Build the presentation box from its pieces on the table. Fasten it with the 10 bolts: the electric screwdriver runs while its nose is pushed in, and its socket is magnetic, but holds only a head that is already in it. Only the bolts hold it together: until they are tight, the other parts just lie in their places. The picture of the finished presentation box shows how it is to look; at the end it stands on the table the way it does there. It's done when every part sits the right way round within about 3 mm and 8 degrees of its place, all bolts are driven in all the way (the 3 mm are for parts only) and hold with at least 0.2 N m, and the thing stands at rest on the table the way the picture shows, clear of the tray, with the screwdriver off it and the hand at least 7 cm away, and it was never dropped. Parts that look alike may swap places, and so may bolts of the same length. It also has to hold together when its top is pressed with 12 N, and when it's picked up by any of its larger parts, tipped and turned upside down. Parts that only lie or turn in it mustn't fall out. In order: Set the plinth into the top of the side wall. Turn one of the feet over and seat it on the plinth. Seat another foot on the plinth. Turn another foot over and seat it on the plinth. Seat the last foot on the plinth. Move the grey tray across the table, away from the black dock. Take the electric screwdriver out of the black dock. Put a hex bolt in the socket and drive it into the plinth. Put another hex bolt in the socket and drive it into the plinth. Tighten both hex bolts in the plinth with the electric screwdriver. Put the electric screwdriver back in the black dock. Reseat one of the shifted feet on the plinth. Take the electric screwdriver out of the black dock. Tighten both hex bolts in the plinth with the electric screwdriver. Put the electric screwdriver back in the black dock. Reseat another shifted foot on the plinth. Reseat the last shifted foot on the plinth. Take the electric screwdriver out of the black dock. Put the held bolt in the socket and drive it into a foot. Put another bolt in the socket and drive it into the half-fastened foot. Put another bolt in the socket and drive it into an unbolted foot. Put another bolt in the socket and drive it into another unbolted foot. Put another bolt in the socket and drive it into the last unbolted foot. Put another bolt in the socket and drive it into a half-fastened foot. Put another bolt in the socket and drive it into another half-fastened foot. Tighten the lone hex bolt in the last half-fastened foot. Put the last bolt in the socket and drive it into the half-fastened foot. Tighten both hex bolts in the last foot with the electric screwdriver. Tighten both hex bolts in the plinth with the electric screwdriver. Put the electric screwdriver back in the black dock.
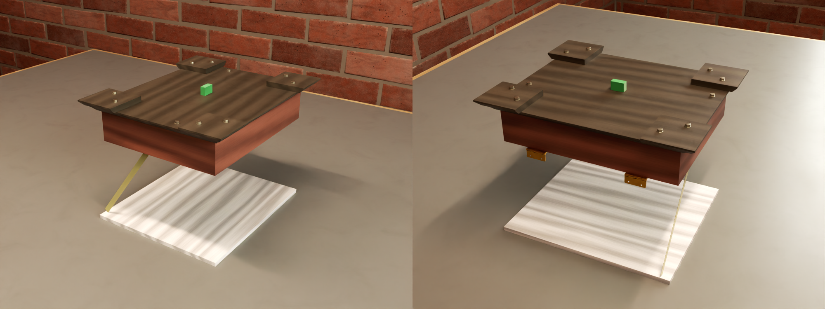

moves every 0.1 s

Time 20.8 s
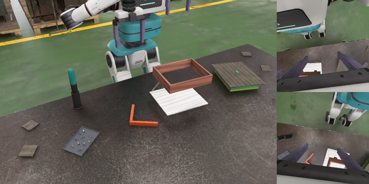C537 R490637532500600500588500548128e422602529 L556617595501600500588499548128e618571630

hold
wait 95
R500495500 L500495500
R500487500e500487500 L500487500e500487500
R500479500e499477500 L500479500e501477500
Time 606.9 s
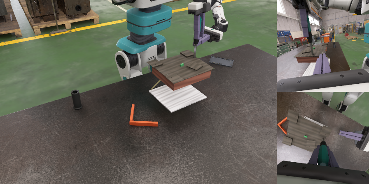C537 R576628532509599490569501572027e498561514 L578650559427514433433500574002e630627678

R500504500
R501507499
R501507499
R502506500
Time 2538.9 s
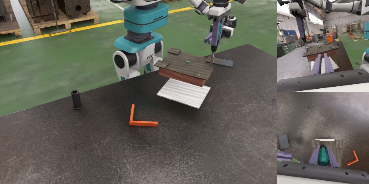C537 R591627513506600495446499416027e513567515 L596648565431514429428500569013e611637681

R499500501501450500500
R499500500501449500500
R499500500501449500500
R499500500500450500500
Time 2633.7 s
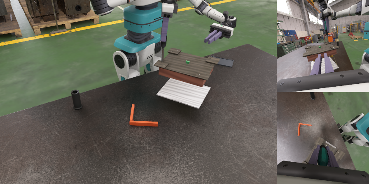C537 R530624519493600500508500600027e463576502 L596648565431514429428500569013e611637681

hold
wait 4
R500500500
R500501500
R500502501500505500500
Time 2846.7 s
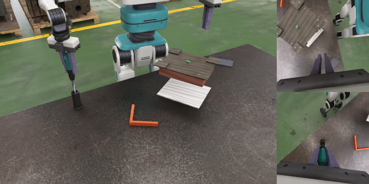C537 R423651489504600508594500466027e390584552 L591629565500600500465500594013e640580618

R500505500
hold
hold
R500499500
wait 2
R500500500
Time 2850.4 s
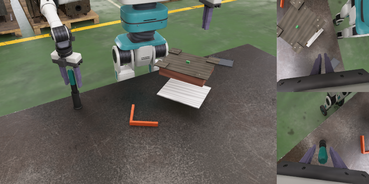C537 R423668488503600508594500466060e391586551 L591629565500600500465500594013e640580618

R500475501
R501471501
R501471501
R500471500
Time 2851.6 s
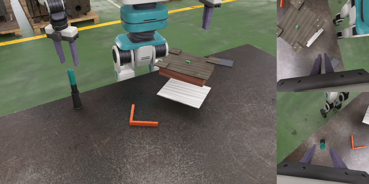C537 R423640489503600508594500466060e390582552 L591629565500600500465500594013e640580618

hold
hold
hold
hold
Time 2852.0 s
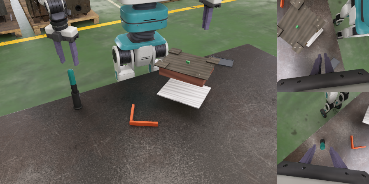C537 R423640489503600508594500466060e390582552 L591629565500600500465500594013e640580618

hold
hold
hold
hold
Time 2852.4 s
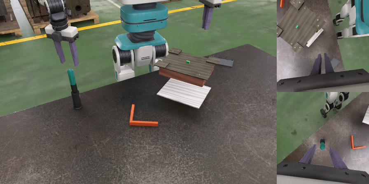C537 R423640489503600508594500466060e390582552 L591629565500600500465500594013e640580618

done
